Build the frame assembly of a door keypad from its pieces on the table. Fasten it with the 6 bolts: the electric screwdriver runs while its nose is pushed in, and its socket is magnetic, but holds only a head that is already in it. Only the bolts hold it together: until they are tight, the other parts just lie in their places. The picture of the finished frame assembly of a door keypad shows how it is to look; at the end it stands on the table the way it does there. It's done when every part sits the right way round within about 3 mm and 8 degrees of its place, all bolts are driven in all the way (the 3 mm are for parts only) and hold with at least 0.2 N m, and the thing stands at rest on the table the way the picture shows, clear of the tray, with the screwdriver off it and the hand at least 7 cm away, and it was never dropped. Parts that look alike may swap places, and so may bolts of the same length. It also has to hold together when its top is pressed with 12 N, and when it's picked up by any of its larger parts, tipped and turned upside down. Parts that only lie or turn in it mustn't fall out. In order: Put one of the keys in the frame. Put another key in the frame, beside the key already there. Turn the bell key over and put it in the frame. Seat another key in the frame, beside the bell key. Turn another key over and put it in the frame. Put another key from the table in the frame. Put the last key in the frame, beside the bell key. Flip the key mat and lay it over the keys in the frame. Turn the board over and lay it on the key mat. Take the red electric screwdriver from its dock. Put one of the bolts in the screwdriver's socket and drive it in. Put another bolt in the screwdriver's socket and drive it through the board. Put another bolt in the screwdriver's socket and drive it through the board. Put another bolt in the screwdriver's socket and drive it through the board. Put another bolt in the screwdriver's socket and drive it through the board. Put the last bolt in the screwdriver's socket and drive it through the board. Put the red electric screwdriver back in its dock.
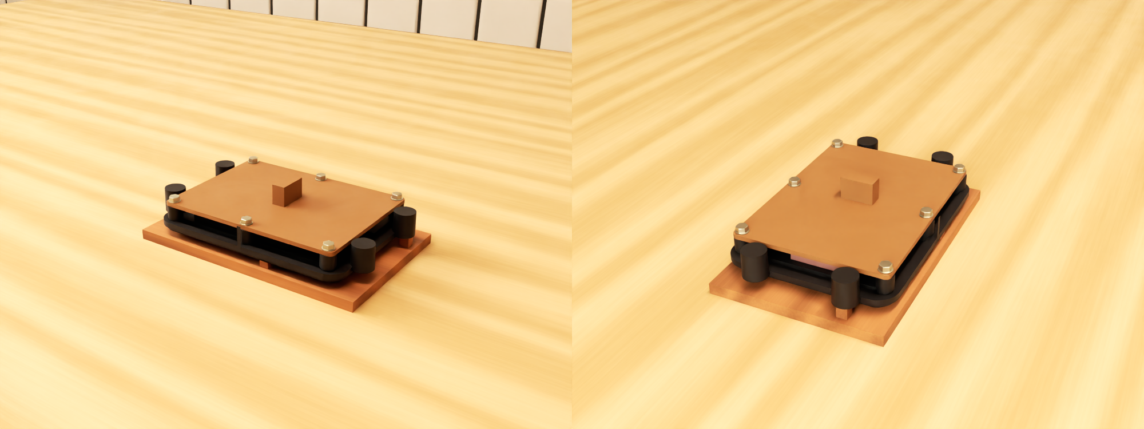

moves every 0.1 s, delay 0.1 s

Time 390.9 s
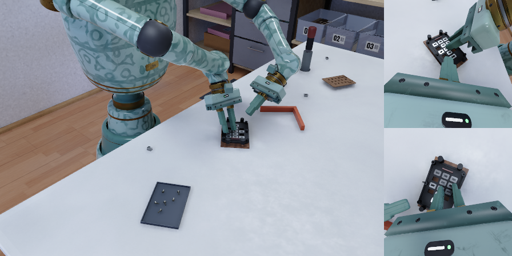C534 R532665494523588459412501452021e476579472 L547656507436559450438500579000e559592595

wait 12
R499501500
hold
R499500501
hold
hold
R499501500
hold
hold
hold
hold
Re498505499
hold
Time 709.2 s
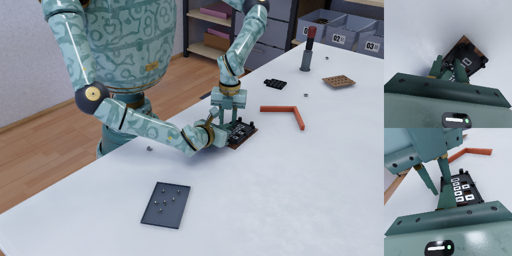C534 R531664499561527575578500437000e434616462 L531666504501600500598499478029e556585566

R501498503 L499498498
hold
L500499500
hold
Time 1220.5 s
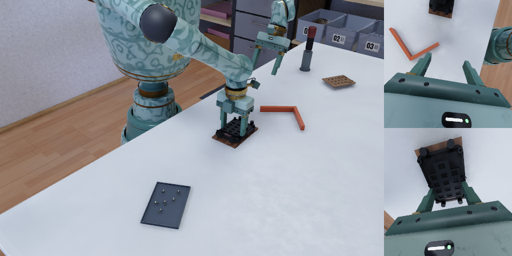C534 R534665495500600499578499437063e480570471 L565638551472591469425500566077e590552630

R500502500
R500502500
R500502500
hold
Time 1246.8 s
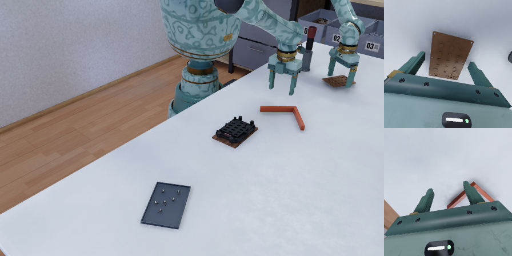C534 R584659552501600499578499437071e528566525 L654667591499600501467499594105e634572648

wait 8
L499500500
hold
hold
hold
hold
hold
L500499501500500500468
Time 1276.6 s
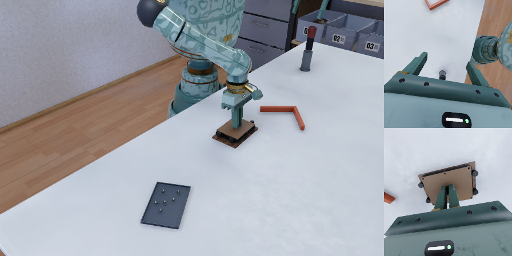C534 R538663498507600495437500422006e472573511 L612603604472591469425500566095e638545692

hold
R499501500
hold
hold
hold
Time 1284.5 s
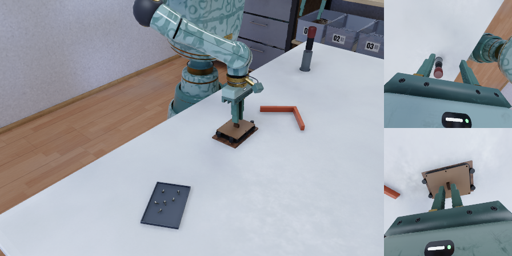C534 R538657499506600495437500422015e470572511 L619608614485597483408493539060e637543694

L518511523512478492500
L512508516508485494500
L506505509505491496500
L502502504503496498500
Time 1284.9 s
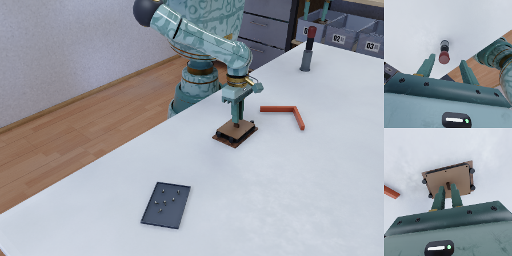C534 R538657499506600495437500422015e470572511 L626613622497600497400498508060e637541694

hold
hold
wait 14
L500501501
L500503502
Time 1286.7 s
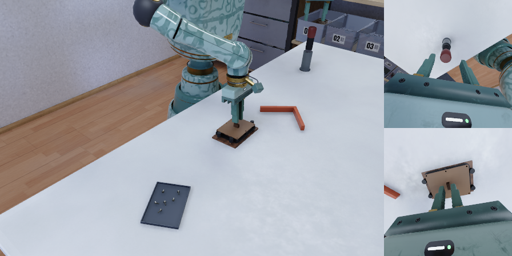C534 R538657499506600495437500422015e470572511 L627614624500600500400500503060e637541693

L501506504
L502510505
L502515506
L501520507
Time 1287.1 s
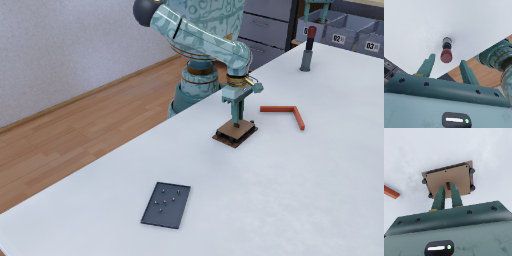C534 R538657499506600495437500422015e470572511 L627616625500600500400500503060e637542694

L501525506
L501528503e502509497
L501528501
L500525501
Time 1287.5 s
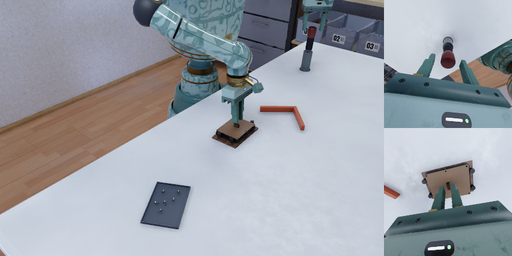C534 R538657499506600495437500422015e470572511 L628625627500600500400500503060e638547694

L500521501
L501513500
L500507500
hold
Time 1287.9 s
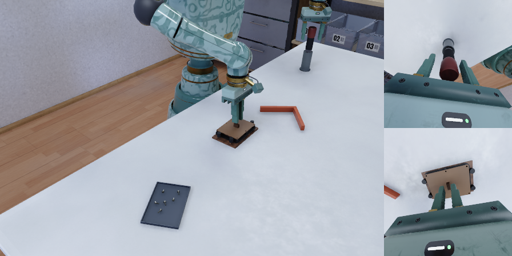C534 R538657499506600495437500422015e470571512 L628636627499600500400499503060e639551692

hold
L500500500500500500460
L500500500500500500460
L499499500500500500460
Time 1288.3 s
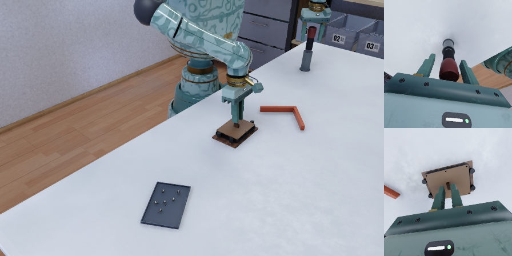C534 R538657499506600495437500422015e470571512 L628637627500600500400500503049e639551692

L500499500500500499490
L500499500500500499490
L500499500500500500490
hold
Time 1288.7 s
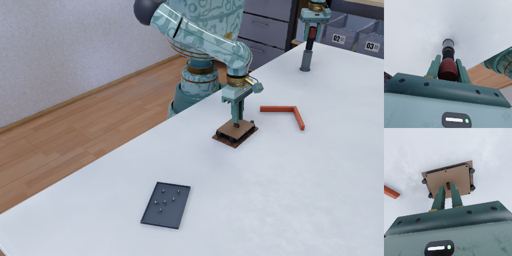C534 R538657499506600495437500422015e470571512 L628637627500600500400500503034e639551692

hold
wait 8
L500498500
L500495500
L500489500
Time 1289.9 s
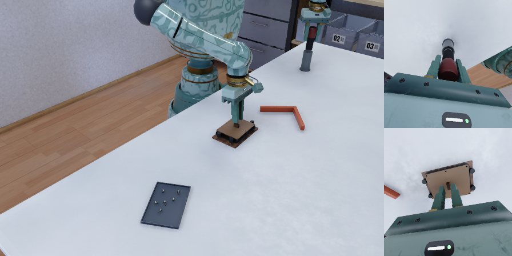C534 R538657499506600495437500422015e470571512 L628636627499600501400499503034e639551692

L500481500
L499474500
L499468501
L499465501
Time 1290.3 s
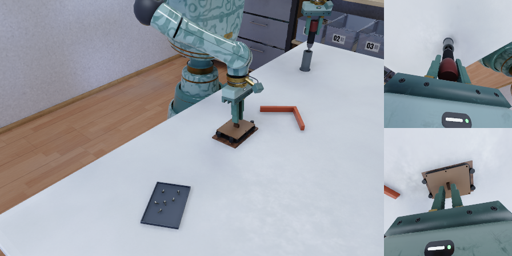C534 R538657499506600495437500422015e470571512 L628630627500600500400500503034e638548693

L498464500
L498467500500500500500
L498471501
L499477501
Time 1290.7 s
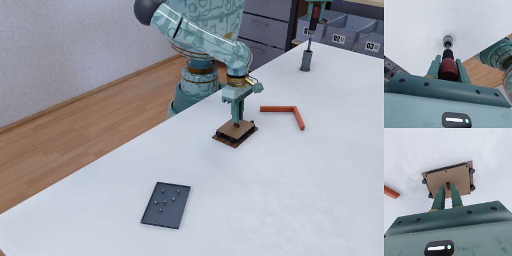C534 R538657498506600495437500422015e470571512 L628614627500600500400500503034e637542697

L500484500
L500490499
hold
hold
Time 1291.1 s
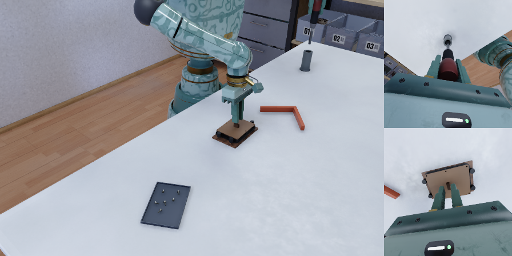C534 R538657499506600495437500422015e470571512 L628608627500600500400500503034e636540698

hold
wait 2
B500498500
B500494500
B500487500
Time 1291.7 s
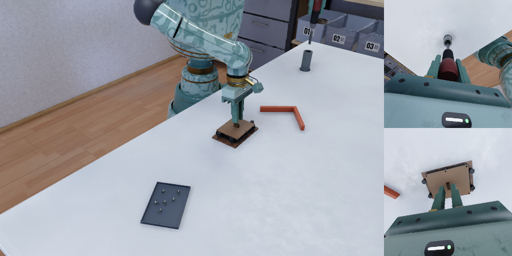C534 R538657498506600495437500422015e470571511 L627608627500600500400500503034e636540697

B500479500
B500472500
B500466500
B500460500
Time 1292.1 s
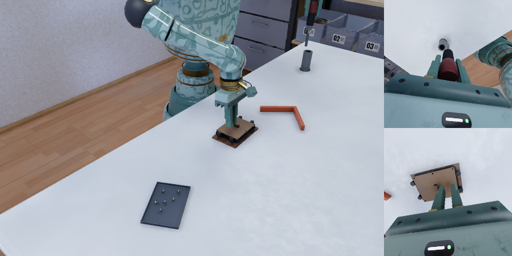C534 R532657492506600495437500422015e464571505 L622608621500600500400500503034e630540691

B500455500
B500450500
B500446500
B500443500
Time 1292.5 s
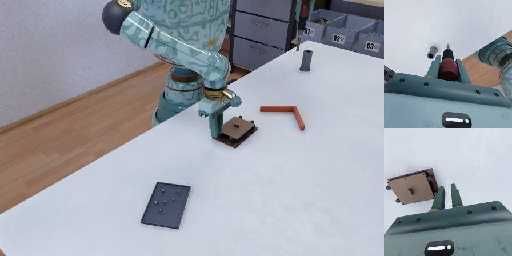C534 R520657478506600495437500422015e452571491 L610608607500600500400500503034e618540677

B500441500
B500439499
B501439499
B501440500
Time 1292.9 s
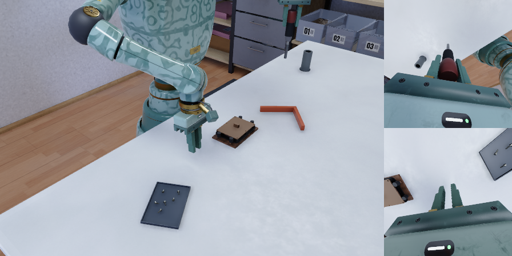C534 R501657457506600495437500422015e435571472 L591608585500600500400500503034e601540658

B500441500
B500444500
B500447500
B500451500
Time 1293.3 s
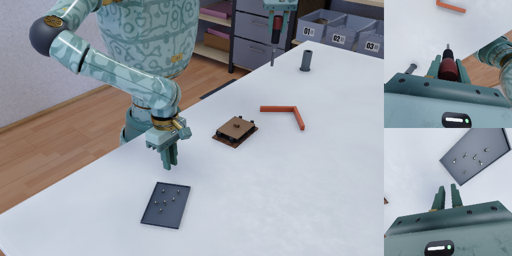C534 R484657438507600495437500422015e418571453 L574608567500600500400500503034e584540639

B500456500
B500462500
B500467500
B500474500
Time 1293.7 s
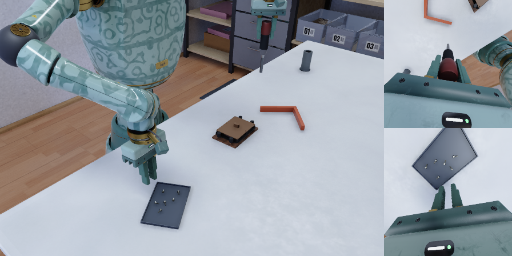C534 R474657426506600495437500422015e406571439 L563608554500600500400500503034e572540625

B500481500
B500488500
hold
hold
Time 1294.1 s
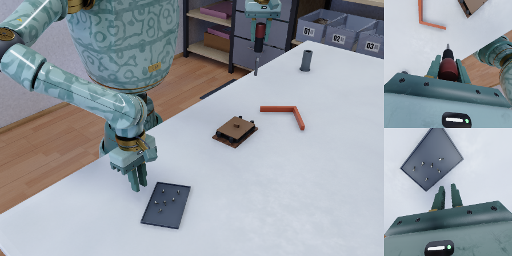C534 R468657419507600495437500422015e400571433 L557608547500600500400500503034e566540618

hold
hold
hold
hold
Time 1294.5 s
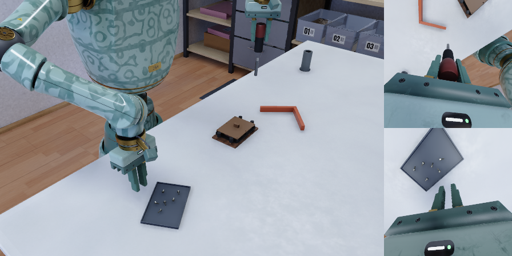C534 R468657419506600495437500422015e400571433 L558608548500600500400500503034e566540618

hold
hold
hold
hold
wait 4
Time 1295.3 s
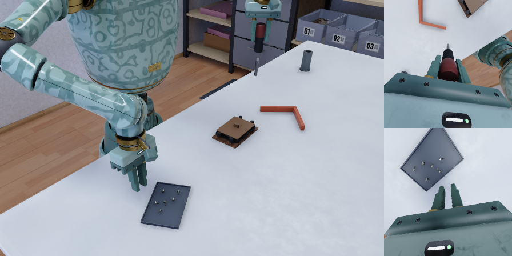C534 R468657419506600495437500422015e400571433 L558608548500600500400500503034e566540618

hold
R502499500500499500540 L498499499
R507498499500497501540 L495499495500498500500
R515498498501494502540 L491499488500495500500
R525498498502490503540 L484498479500492500500
R530498497503487504540 L477498471500488500500
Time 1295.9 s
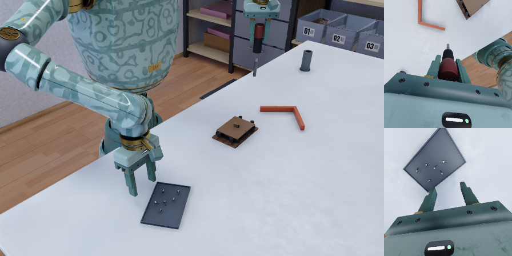C534 R471657419505600496441500419057e404571432 L556608545500600500400500500034e566539615

R525498497502489504524 L472498464500486500500
R517499498501492502500 L468498460499484500500
L466497459499483500500
R502499500500499500500 L466497460499483500500
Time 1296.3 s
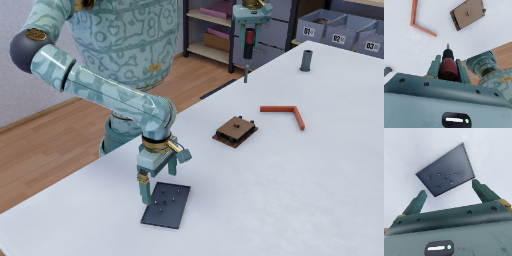C534 R481656418500600500453500412110e417572432 L546608533500600501401500483034e568538597

L466497460500483500500
L466497460500483500500e487499451
Re500499500 L465497460499483500500
L464497459499483500500
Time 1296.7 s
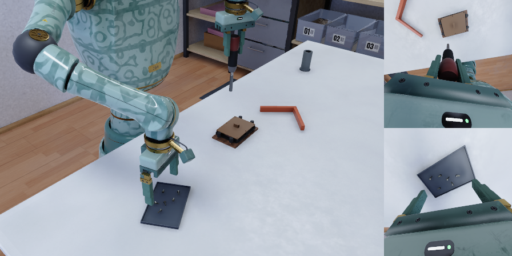C534 R482656418500600500455500411110e417573432 L530607514500600501410500456034e564538575

L465495458499483500500
L467497460499484500500
L471497463499486500500
L476498470499488500500
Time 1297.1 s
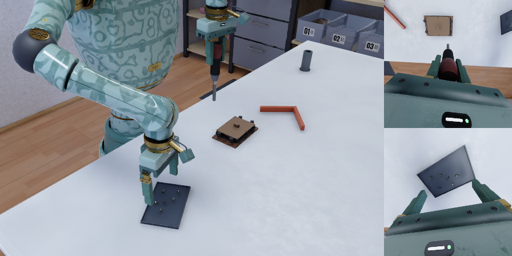C534 R482656418500600500455500411110e418572432 L516606496500600501424500435034e554538556

R499499501 L483498480499491500500
L490498488499495500500
L496498495
L499498499500499500500
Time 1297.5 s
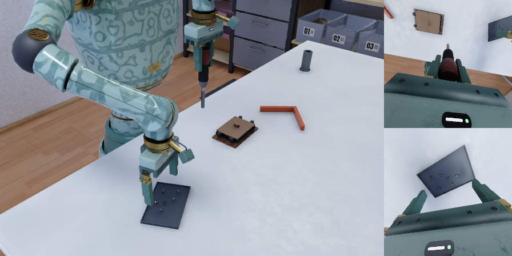C534 R482656418500600500455500411110e417572432 L508606486500600500433500426034e547539546

hold
hold
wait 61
R500499501500501500500
R500500503500504500500
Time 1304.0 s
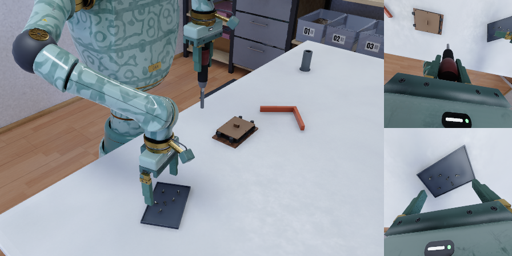C534 R482656418500600500455500411110e417572432 L508606486500600500434500425034e547539546

R499501506500509500460
R499502509500516500460
R499503511500523500460
R499504512500529500460
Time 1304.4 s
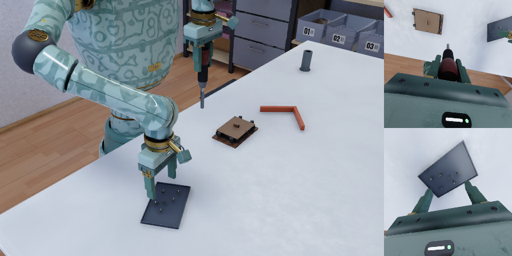C534 R482657420500600500443500418069e417573432 L508606486500600500434500425034e547539546

R499505513500533500460
R499505514500535500480
R499506513500535500500
R498507512500533500500
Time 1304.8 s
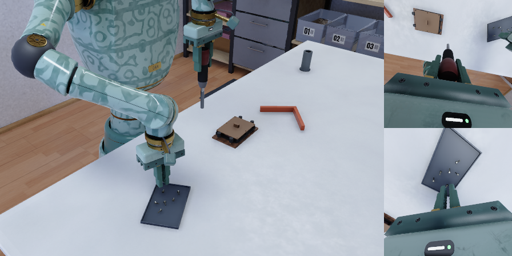C534 R482659425500600500412500452008e416575433 L508606486500600500434500425034e547539546

R498508510500528500500
R499510508500521500500
R499511506500514500500
R499509503
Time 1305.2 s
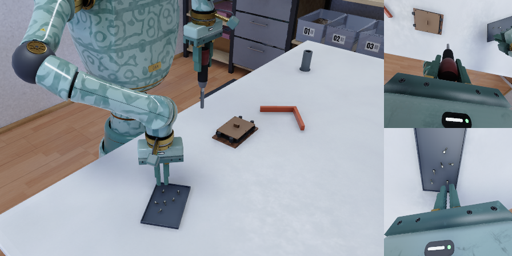C534 R481663429500600500400500491008e415579434 L508606486500600500434500425034e547539546

R500506502500502500500
hold
R500500501
hold
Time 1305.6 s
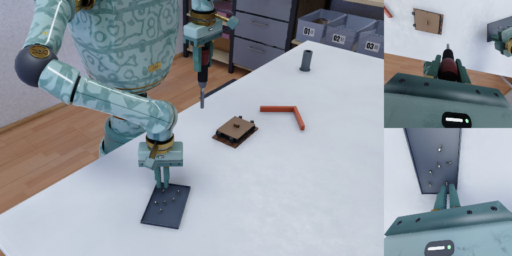C534 R481666430500600500400500498008e415581434 L508606486500600500434500425034e547539546

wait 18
R500500500500501500500
R500500500500502500500
R500500501500504500500
R501501501500506500500
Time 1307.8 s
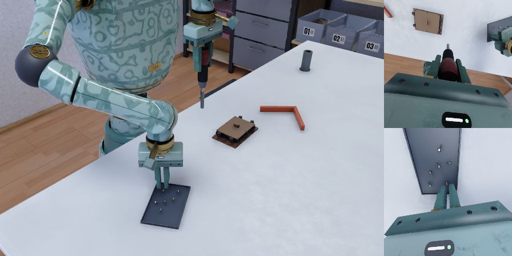C534 R481666430500600500400500499008e415581434 L508606486500600500434500425034e547539546

R501502501500507500500
R500502500499508500500
R500502500499506500500
R500503500500504500500
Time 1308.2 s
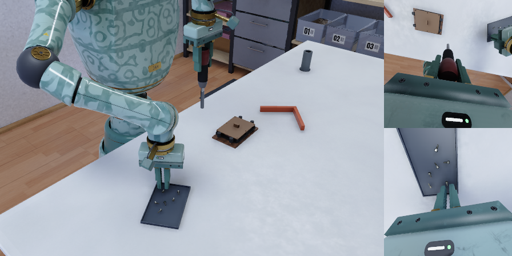C534 R481667430500600500400500509008e416582434 L508606486500600500434500425034e547539546

R500503500
R500503500500501500500
R500503501
R500503501
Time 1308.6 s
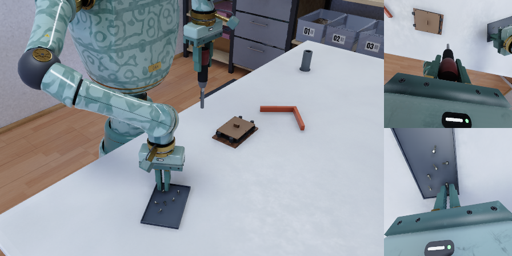C534 R482669430500600500401500513008e416583435 L508606486500600500434500425034e547539546

R500503500
hold
R499499500
hold
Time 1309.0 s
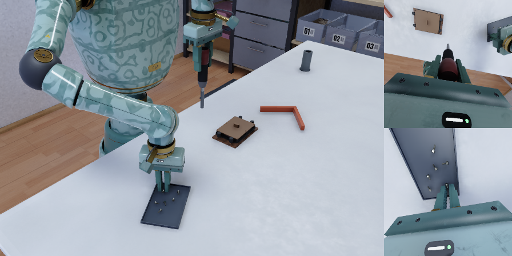C534 R482669430500600500401500513008e416584435 L508606486500600500434500425034e547539546

hold
hold
hold
R500500501
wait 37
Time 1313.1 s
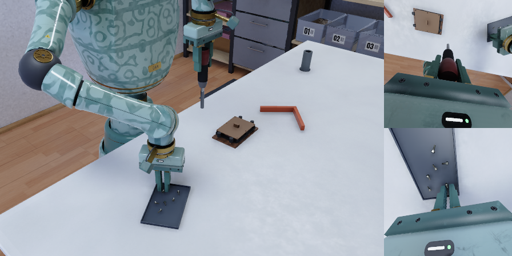C534 R482669430500600500401500513008e416584435 L508606486500600500434500425034e547539546

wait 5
R500499500500500500503
R500499500500500500503
R500499500500500500497
hold
hold
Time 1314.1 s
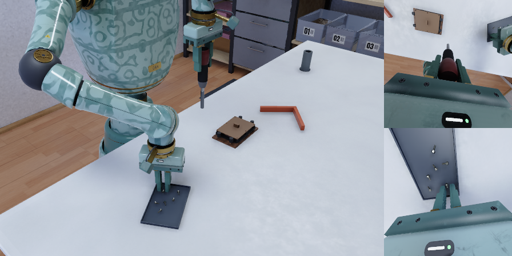C534 R482669430499600500401500513002e416584435 L508606486500600500434500425034e547539546

hold
R500500501500500499495
hold
R499499500
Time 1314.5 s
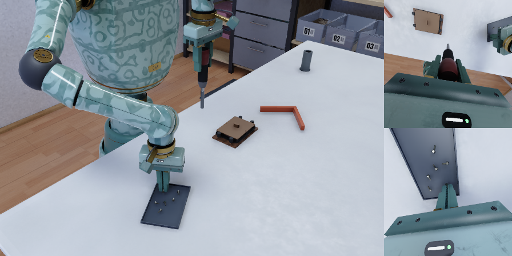C534 R482669430500600500401500513002e416584435 L508606486500600500434500425034e547539546

R499496500
R499491500
R500484501
R500478502501498500500
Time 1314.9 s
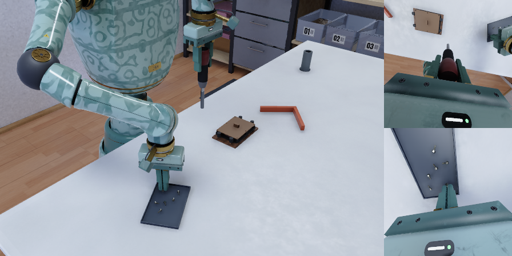C534 R482668430500600500401500513001e415583435 L508606486500600500434500425034e547539546

R502475505503492498500
R504477509505487495500
R506483514507481492500
R507490517508476489500
